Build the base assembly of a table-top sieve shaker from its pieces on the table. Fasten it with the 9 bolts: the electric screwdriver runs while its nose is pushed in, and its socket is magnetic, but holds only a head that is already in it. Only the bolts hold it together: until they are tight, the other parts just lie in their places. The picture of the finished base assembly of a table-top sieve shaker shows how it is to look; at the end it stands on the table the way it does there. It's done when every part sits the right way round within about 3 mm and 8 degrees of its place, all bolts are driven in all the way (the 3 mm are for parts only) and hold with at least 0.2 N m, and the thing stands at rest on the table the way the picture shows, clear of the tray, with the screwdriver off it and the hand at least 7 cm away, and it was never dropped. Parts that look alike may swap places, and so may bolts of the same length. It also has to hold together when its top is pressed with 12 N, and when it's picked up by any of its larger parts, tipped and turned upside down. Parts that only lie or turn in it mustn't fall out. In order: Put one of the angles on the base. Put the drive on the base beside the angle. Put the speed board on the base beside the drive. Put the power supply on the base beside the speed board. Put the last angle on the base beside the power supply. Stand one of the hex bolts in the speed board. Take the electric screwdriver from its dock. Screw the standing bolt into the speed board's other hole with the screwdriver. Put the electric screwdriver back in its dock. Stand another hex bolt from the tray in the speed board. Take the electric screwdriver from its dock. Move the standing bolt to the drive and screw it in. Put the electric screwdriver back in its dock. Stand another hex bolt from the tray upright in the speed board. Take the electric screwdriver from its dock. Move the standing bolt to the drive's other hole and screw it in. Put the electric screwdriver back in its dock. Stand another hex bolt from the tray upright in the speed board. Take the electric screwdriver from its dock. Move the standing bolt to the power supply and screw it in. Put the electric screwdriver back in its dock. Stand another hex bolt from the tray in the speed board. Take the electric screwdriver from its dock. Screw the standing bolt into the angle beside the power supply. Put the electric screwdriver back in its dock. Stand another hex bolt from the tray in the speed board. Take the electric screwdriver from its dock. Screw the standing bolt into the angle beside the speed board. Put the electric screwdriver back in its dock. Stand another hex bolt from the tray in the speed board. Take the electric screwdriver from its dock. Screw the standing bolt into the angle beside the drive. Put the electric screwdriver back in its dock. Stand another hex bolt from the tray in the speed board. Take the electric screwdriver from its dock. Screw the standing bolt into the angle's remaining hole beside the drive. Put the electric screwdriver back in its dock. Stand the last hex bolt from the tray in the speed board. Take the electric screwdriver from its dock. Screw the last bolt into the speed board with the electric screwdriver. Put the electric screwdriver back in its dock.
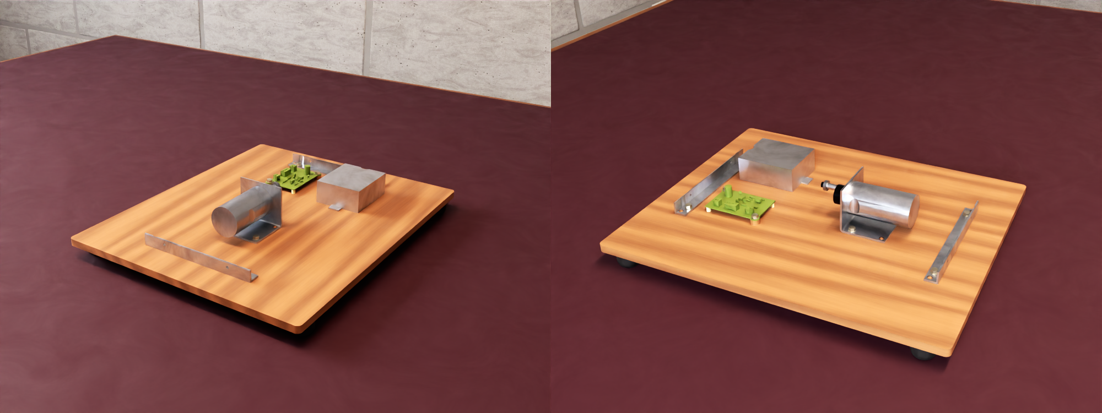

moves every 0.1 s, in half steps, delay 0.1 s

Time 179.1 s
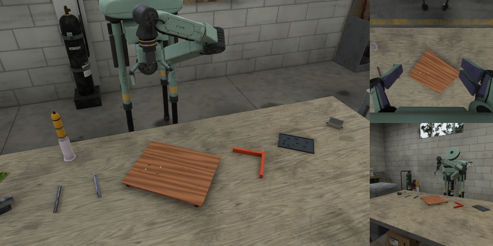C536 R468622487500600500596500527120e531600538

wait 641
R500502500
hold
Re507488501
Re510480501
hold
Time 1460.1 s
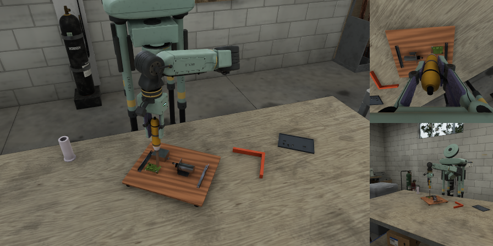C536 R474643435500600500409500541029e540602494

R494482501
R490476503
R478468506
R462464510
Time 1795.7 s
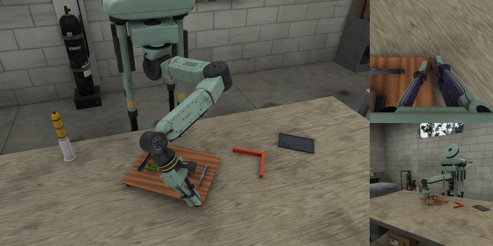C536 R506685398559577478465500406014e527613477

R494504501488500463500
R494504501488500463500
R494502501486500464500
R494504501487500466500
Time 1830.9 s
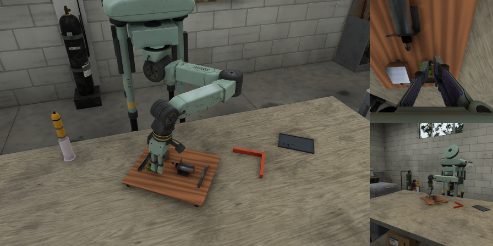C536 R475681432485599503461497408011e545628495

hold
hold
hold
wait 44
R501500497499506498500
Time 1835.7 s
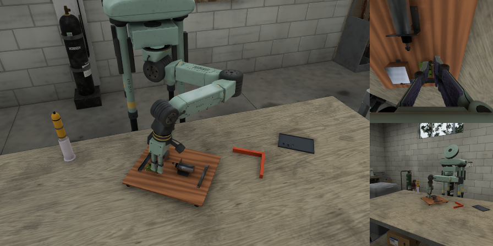C536 R475681432485599503461497408011e545628495

R501502497498514497500
R499504494498528492500
R500504491496542489500
R499502489495550487500
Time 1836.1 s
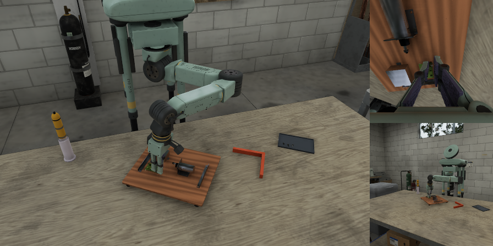C536 R474681431490599504447498415011e543627492

R500502488493552488500
R501502490492546491500
R502502492494532494500
R500500496498518497500
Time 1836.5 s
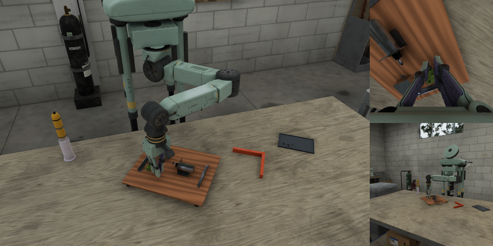C536 R475682429499600501419500441011e541625490

R499500498499506498500
hold
hold
hold
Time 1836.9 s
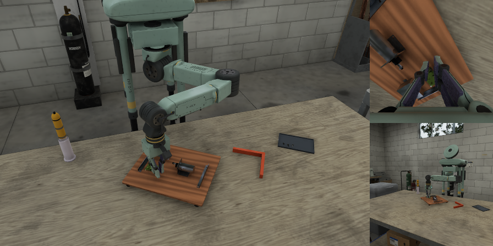C536 R475682428500600500418500443011e541625489

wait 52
R500504500
R500508500
R500510500
R498510501
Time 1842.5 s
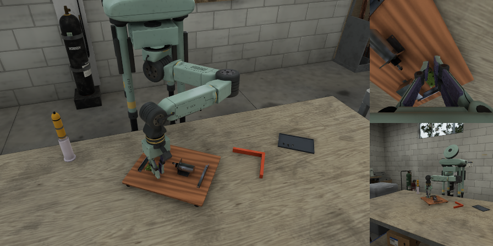C536 R475683428500600500418500443011e541626489

R498508501
R500506500
hold
R503500501
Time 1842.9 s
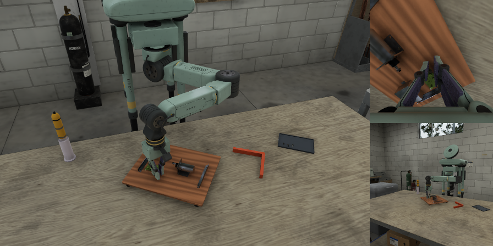C536 R474684428500600500418500443011e541626489

R504498502
hold
R502500503
R504502502
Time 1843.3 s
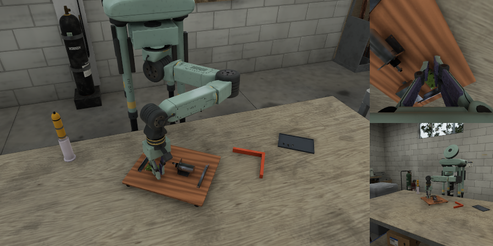C536 R475684429500600500418500443011e542626490

R504502502
hold
R501500502
hold
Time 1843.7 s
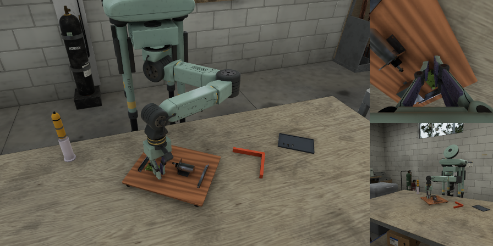C536 R476684429500600500418500443011e542626490

hold
hold
hold
hold
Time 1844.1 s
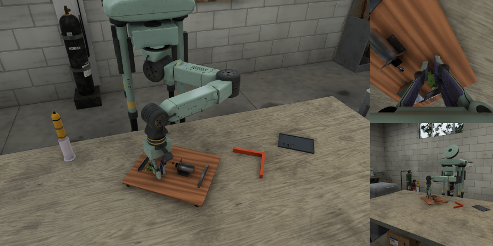C536 R476684429500600500418500443011e542626490

hold
hold
hold
hold
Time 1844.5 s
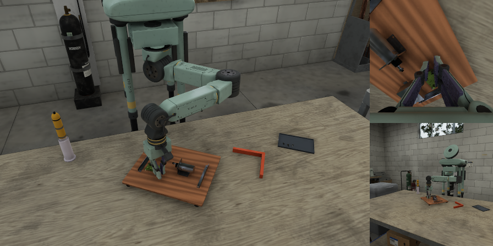C536 R476684429500600500418500443011e542626490

hold
hold
hold
hold
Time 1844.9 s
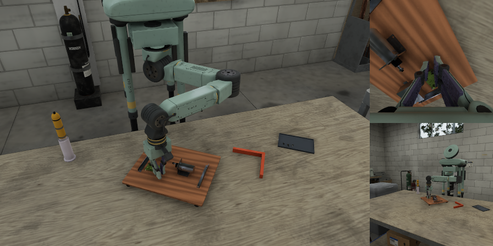C536 R476684429500600500418500443011e542626490

hold
hold
hold
hold
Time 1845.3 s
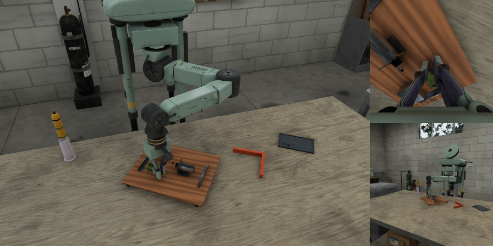C536 R476684429500600500418500443011e542626490

hold
hold
hold
hold
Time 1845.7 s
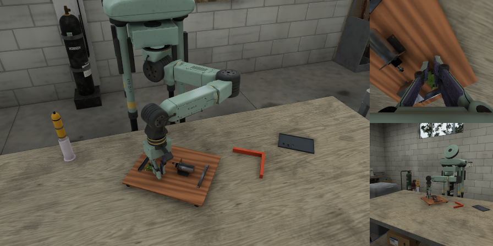C536 R476684429500600500418500443011e542626490

hold
hold
hold
hold
hold
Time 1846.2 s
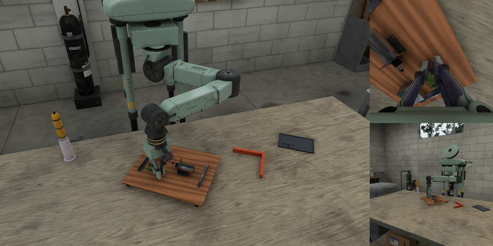C536 R476684429500600500418500443011e542626490

hold
hold
hold
hold
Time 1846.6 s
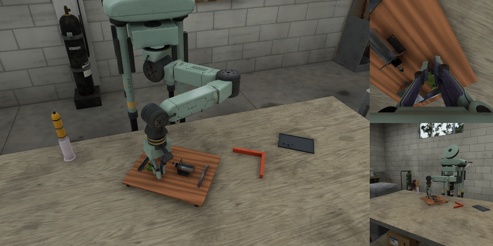C536 R476684429500600500418500443011e542626490

hold
hold
hold
hold
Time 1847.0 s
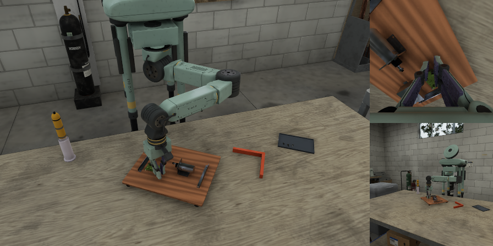C536 R476684429500600500418500443011e542626490

hold
hold
hold
hold
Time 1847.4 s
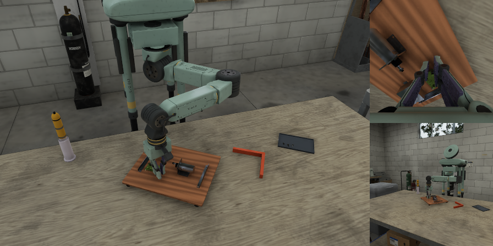C536 R476684429500600500418500443011e542626490

hold
hold
hold
hold
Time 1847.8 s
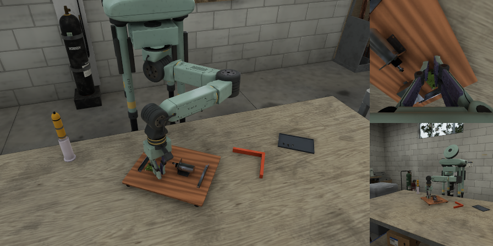C536 R476684429500600500418500443011e542626490

hold
hold
hold
hold
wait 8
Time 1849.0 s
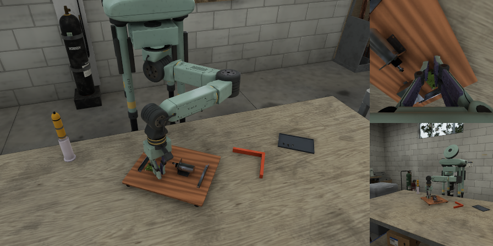C536 R476684429500600500418500443011e542626490

hold
hold
hold
hold
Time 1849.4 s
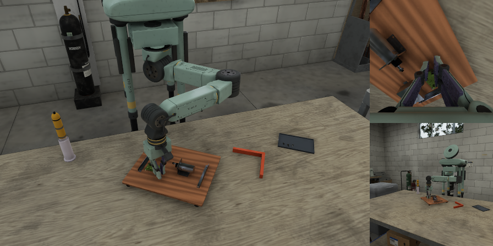C536 R476684429500600500418500443011e542626490

hold
hold
hold
hold
